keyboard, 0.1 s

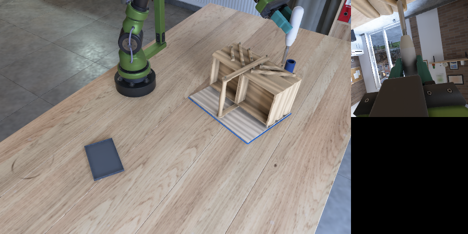R 371 444 883, 56 43 -70, 78 0 63, 33. Camera 1533, 0 69 72, 100 -1 0

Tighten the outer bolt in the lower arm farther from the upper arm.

> f1 x33
